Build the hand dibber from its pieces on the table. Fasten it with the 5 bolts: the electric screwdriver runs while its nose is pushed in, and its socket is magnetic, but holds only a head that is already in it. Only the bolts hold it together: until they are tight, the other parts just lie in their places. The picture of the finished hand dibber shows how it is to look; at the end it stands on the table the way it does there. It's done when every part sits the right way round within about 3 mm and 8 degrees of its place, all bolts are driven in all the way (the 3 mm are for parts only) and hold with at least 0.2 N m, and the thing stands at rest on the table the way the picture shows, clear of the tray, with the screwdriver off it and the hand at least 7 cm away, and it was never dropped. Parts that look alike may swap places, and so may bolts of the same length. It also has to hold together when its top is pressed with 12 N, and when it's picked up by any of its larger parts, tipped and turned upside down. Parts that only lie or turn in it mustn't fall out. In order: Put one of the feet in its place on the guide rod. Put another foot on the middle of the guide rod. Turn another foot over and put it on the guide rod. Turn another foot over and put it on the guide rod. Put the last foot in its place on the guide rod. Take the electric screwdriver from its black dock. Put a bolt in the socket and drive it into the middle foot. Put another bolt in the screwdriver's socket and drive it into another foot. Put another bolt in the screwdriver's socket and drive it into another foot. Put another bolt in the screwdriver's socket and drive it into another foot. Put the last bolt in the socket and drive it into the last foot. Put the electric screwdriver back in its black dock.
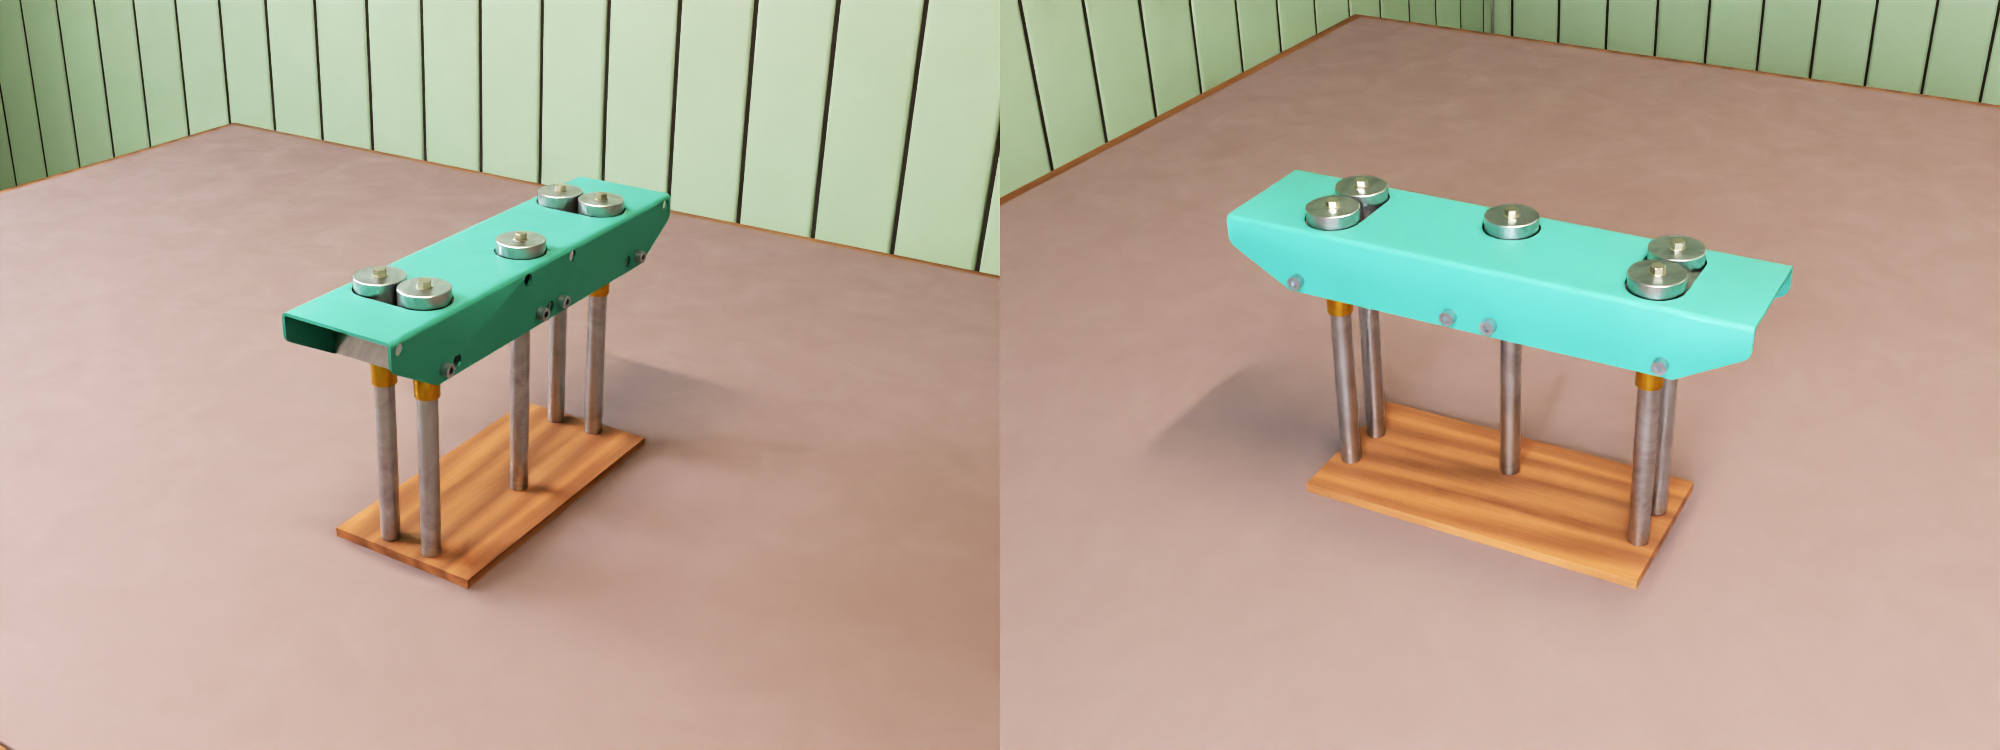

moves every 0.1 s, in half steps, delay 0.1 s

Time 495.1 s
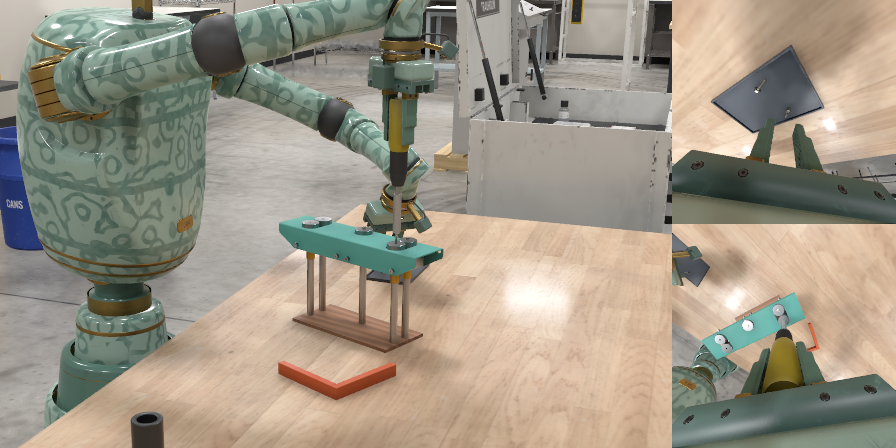C515 R523572641501600500554500416034e455532624 L527650740485591538407500463026e503586782

R498498501
hold
R498498501
R498500501
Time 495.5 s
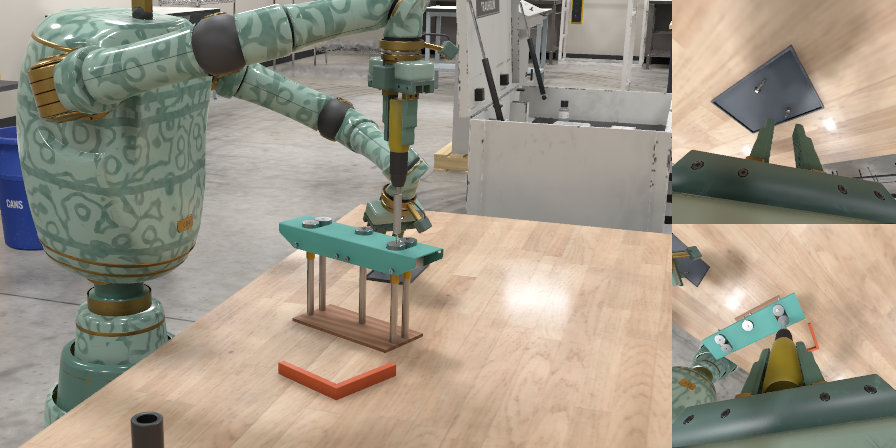C515 R523572641501600500554500416034e455533624 L527650740485591538407500463026e503586782

R498504501
R498508501
R500496500
R500494500
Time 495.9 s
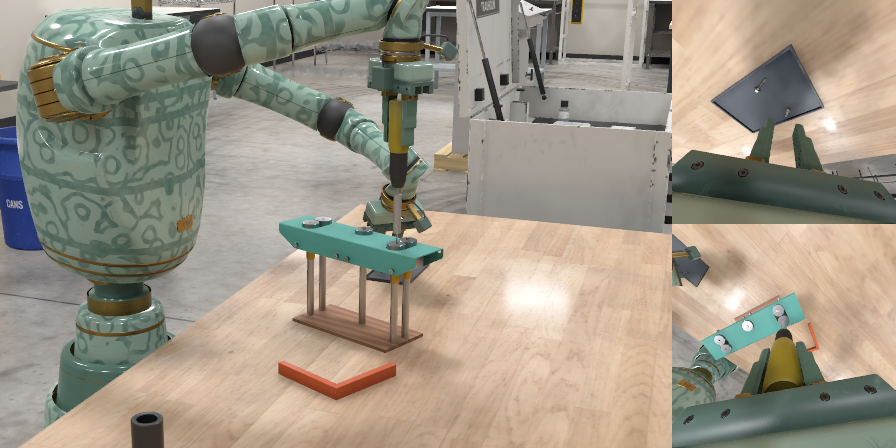C515 R523572641501600500554499416034e455533624 L527650740485591538407500463026e503586782

hold
hold
hold
hold
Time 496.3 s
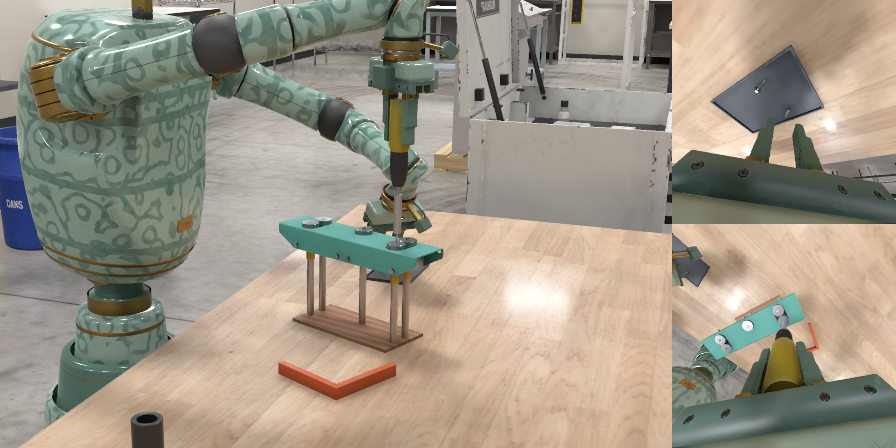C515 R523572641501600500554500416034e455533624 L527650740485591538407500463026e503586782

hold
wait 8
R498494501
hold
R498496501
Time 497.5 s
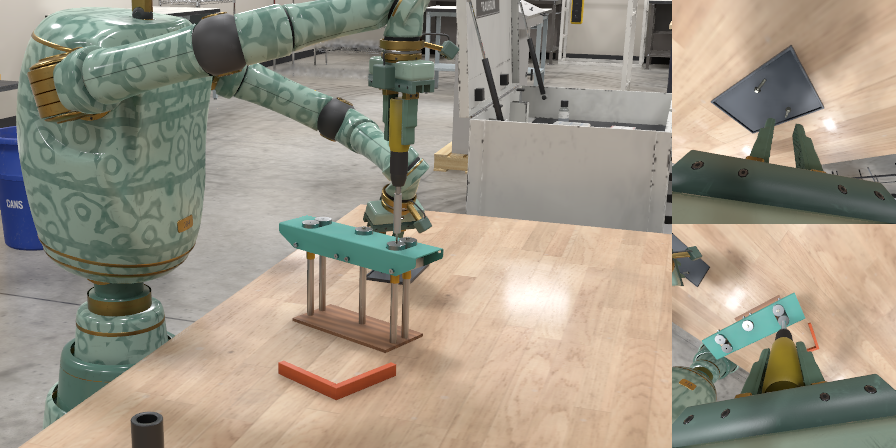C515 R523572641501600500554500416034e455532624 L527650740485591538407500463026e503586782

R498498501
hold
R498498501
hold
R498498501
hold
R498500501
R497502499
R497506499
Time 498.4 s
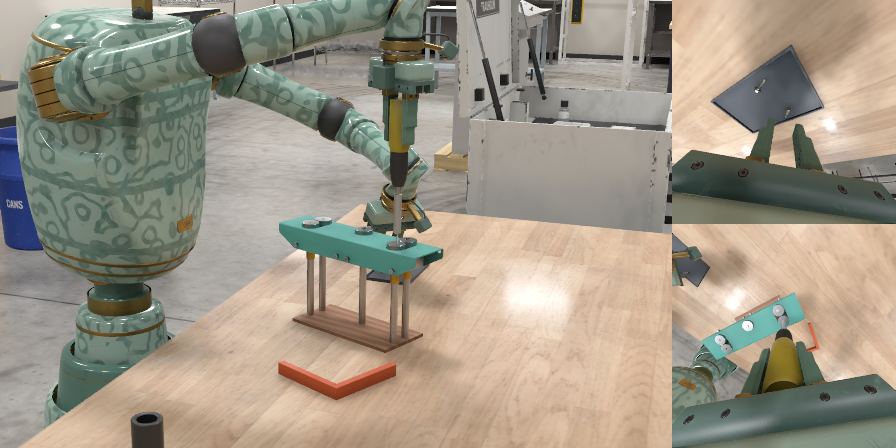C515 R523572641501600500554500416034e455533624 L527650740485591538407500463026e503586782

R498496501
hold
R500496500
hold
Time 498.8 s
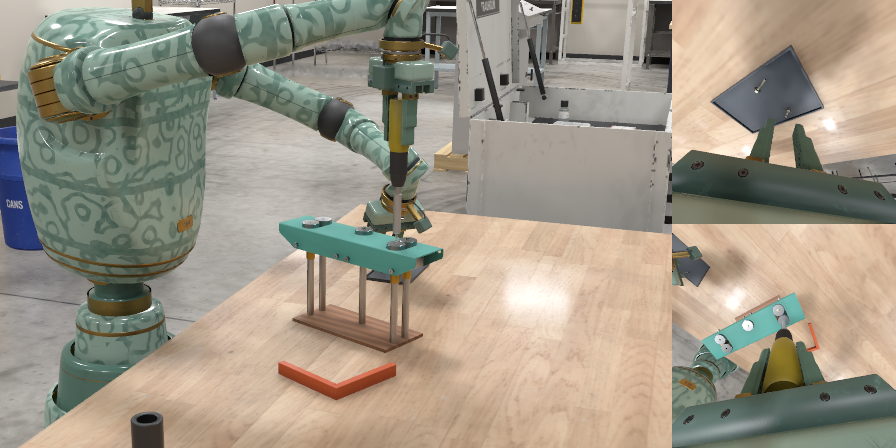C515 R523572641501600500554500416034e455533624 L527650740485591538407500463026e503586782

hold
hold
hold
hold
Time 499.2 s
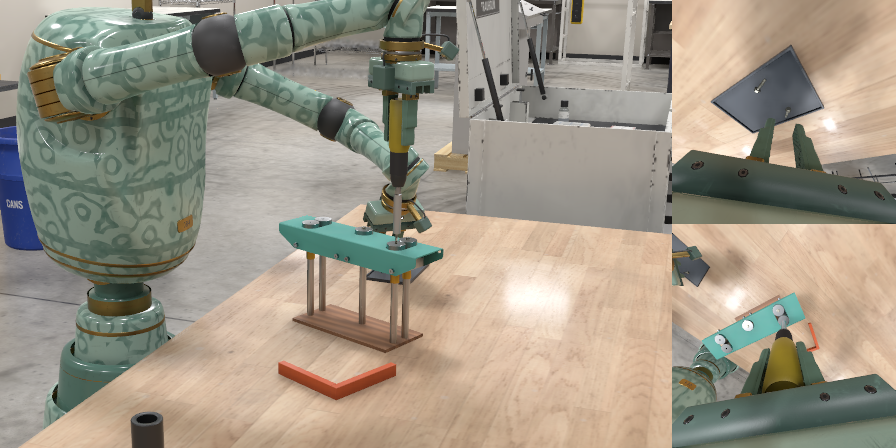C515 R523572641501600500554500416034e455533624 L527650740485591538407500463026e503586782

hold
hold
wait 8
R498492501
R498488501
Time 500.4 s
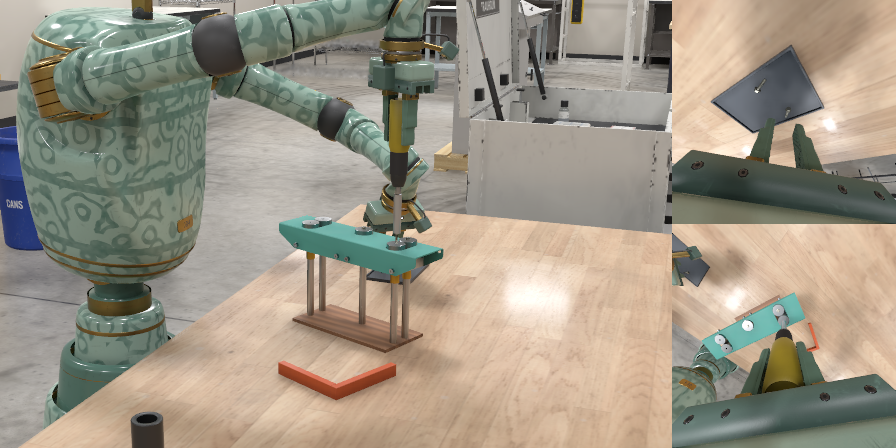C515 R523572641501600500554500416034e455533624 L527650740485591538407500463026e503586782

R498486501
R498486501
R498490501
R498494501
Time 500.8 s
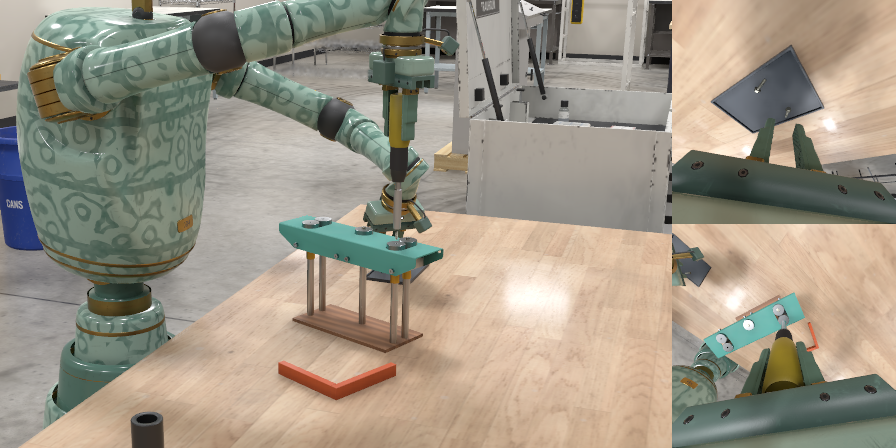C515 R523570641501600500554500416034e455532625 L527650740485591538407500463026e503586782

hold
hold
hold
hold
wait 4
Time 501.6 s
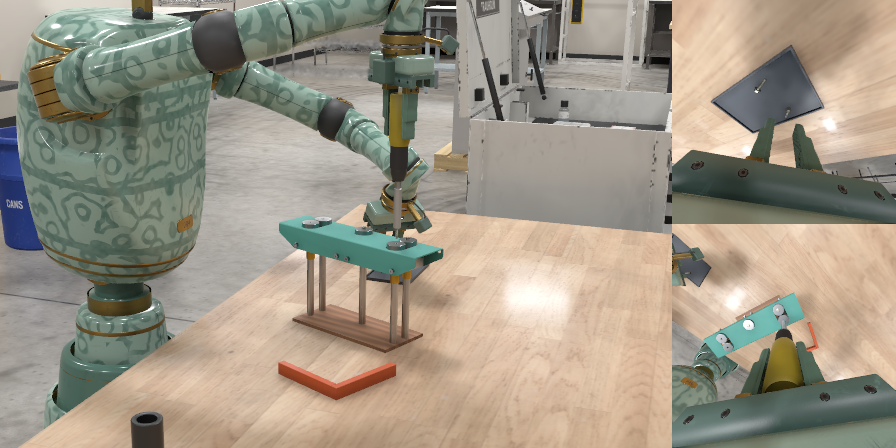C515 R523570641501600500554500416034e455531625 L527650740485591538407500463026e503586782

hold
hold
hold
hold
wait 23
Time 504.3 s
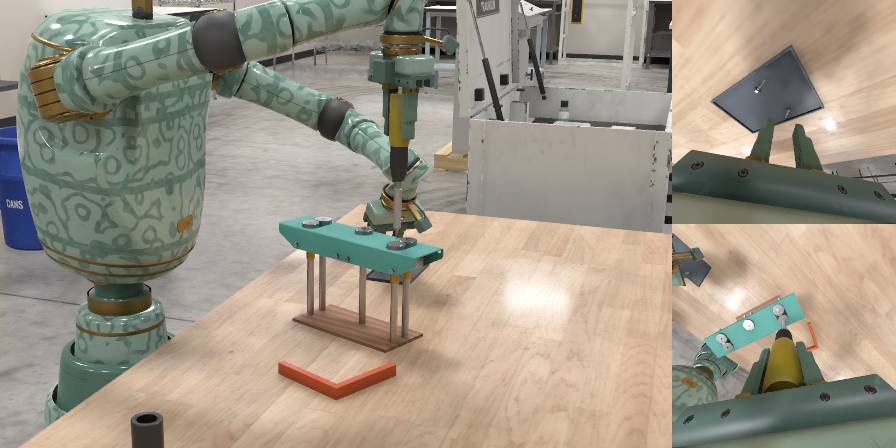C515 R523570641501600500554500416034e455531625 L527650740485591538407500463026e503586782

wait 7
R498498501
R498502501
R498504501
R498504501
R496502501
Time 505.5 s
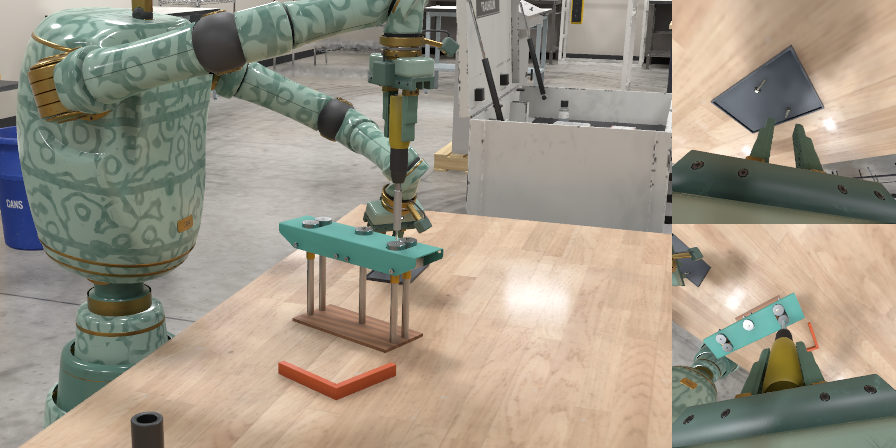C515 R523571641501600500554500416034e455532624 L527650740485591538407500463026e503586782

R496500501
R498500501
hold
hold
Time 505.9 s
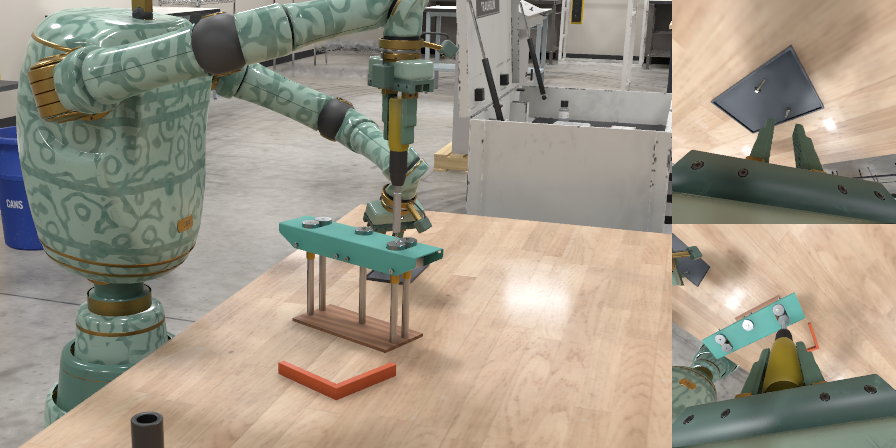C515 R523572641501600500554500416034e455532624 L527650740485591538407500463026e503586782

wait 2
R498498501
R498500501
R498500501
R498502501
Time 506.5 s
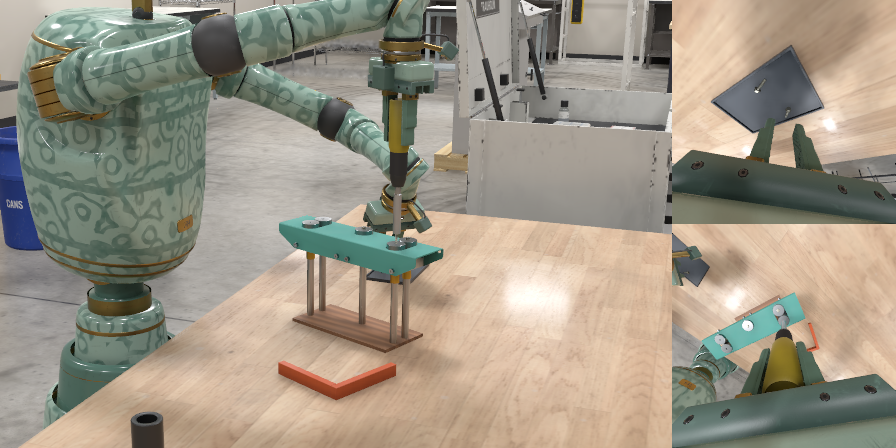C515 R523572641501600500554500416034e455533624 L527650740485591538407500463026e503586782

R498504501
R498504501
hold
hold
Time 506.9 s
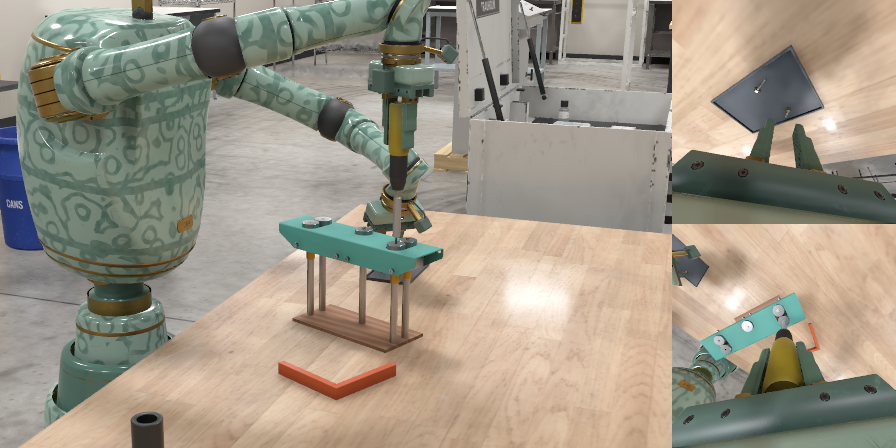C515 R523574641501600500554500416034e455533623 L527650740485591538407500463026e503586782

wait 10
R498500501
R498506501
R498510501
R498510501500502500500
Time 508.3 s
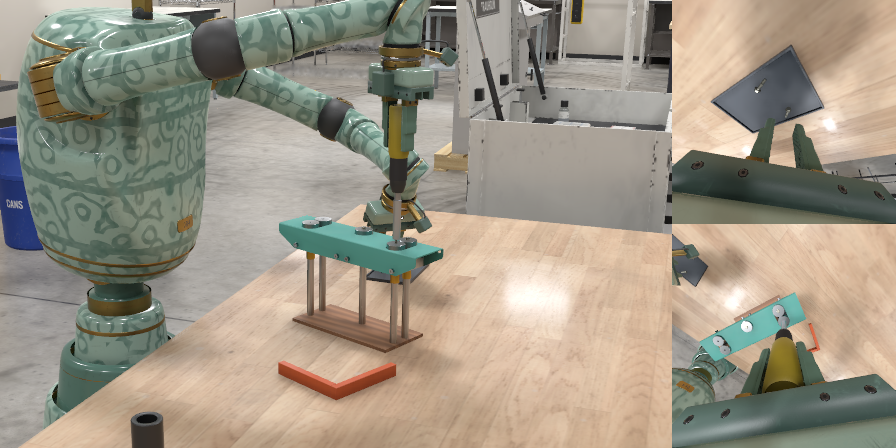C515 R523575641501600500554500416034e455534623 L527650740485591538407500463026e503586782

R500512500
hold
R500508500500502500500
R500508500
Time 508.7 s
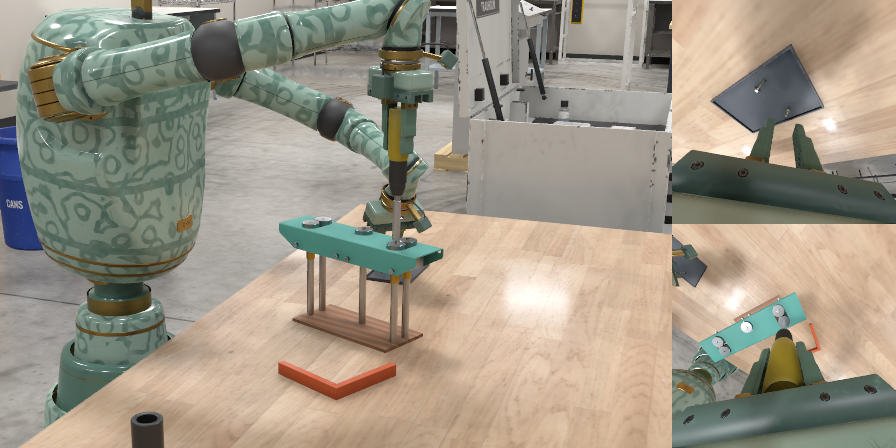C515 R523576641501600500553500415034e455535623 L527650741485591538407500463026e503586782

R500510500
R500510500500502500500
hold
R500510500
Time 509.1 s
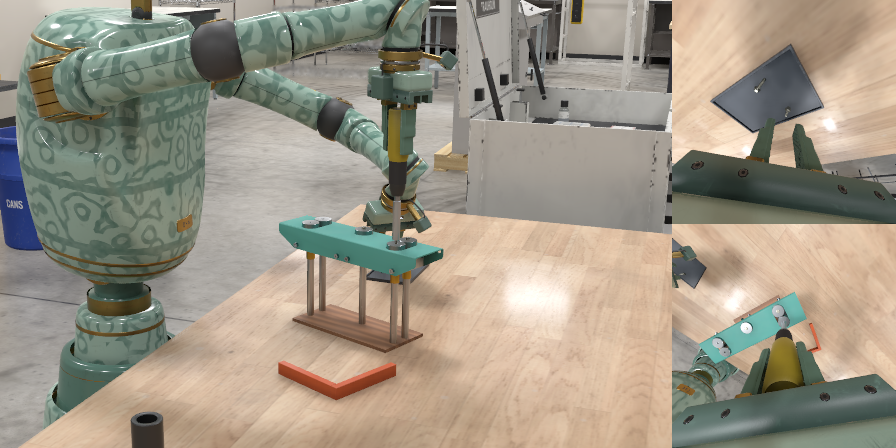C515 R523576641501600500552499415034e455535623 L526650741485591538407500463026e503586782

R500510500500502500500
hold
hold
R500512500500502500500
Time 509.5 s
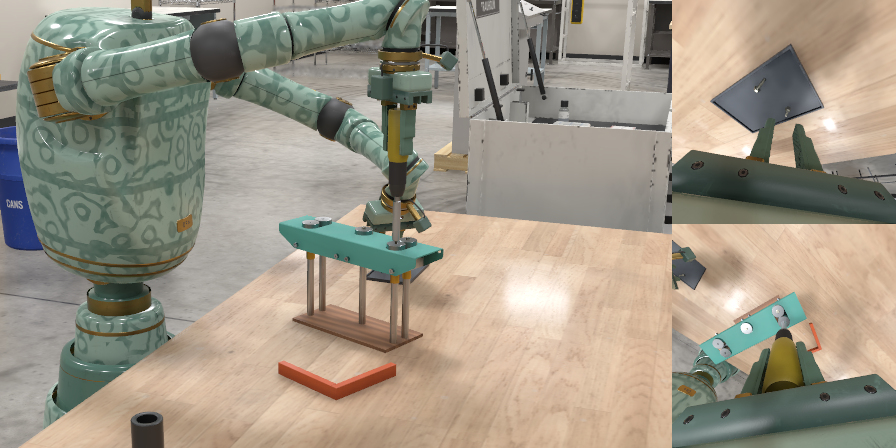C515 R522576641501600500551499414034e455535623 L526650741485591538407500463026e503586782

hold
hold
R502510499
R502510499500502500500
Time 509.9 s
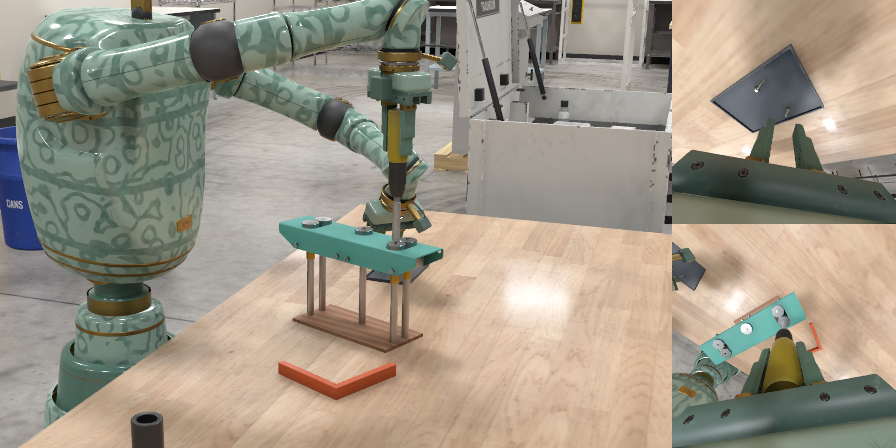C515 R522576641501600500551499414034e455535622 L526650741485591538407500463026e503586782

hold
R500512500500502500500
hold
hold
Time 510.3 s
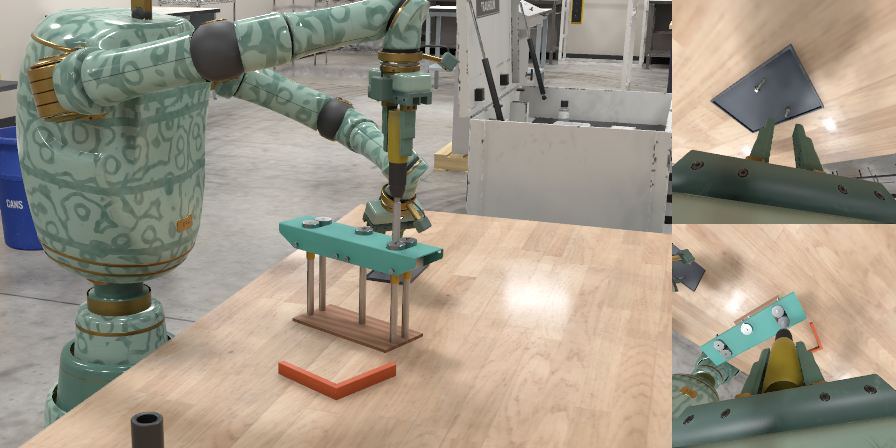C515 R522576641501600500549499413034e455535622 L526650741485592538407500463026e503586782

R500510500500502500500
hold
R500510500
R502512499500502500500
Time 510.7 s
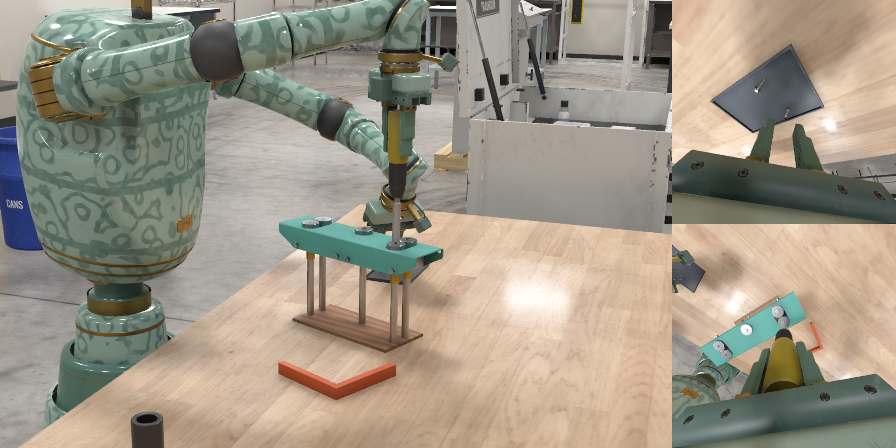C515 R522577641501600500549499413034e455535622 L526650741485591538407500463026e503586782

hold
hold
R500510500500502500500
R500512500
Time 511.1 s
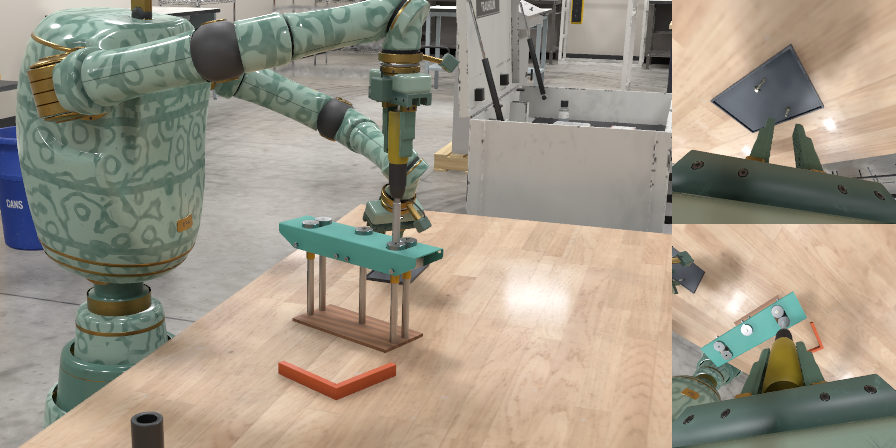C515 R523577641501600500548500412034e455535623 L526650741485592538407500463026e503586782

hold
hold
R500510500500502500500
R500512500
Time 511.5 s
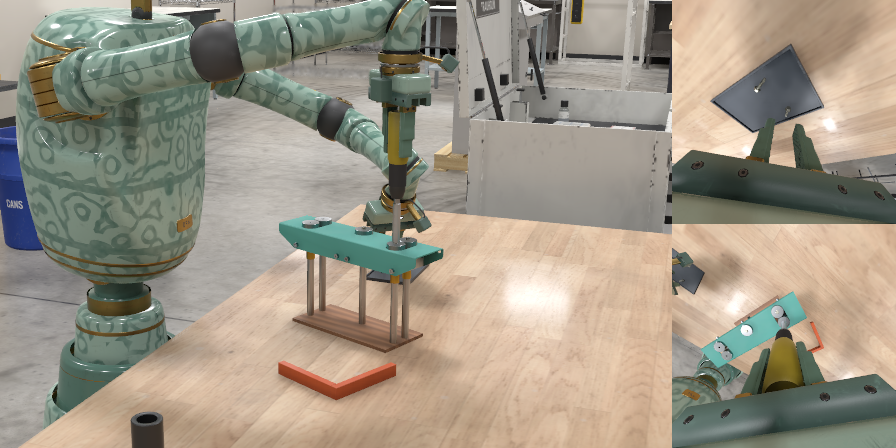C515 R522577641501600500547500412034e455535622 L526650741485592538407500463026e503586782

hold
R502510499500502500500
R502512499
hold
